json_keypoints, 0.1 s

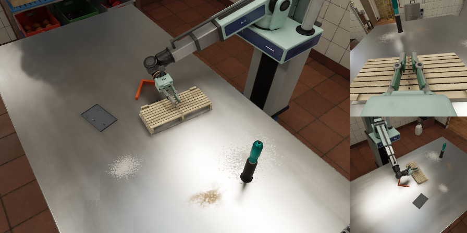R 685 95 85, 10 98 -16, 99 -11 -6, 13. Base. Camera 1202 821 987, -38 -54 -75, -82 58 0
{"arm": {"points": [673.4, -23.1, 104.3, 669.0, 96.5, 86.0, 701.9, 92.8, 83.9]}, "base": [0.0, 0.0, 0.000]}

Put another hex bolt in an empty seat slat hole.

{"arm": {"points": [697.5, -32.5, 142.0, 692.8, 86.8, 121.3, 725.9, 83.3, 120.6]}}
